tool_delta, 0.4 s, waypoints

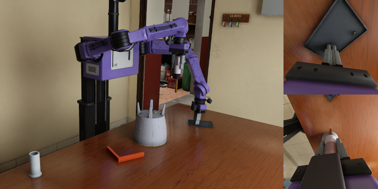R 204 241 1536, 0 100 0, 80 0 -60, 35. L 360 602 1656, -7 100 -3, 40 0 -92, 3. Base. Camera 619, 1 26 97, 100 -4 0

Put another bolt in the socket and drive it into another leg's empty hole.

R500500499500500500489 L490503465492503515503
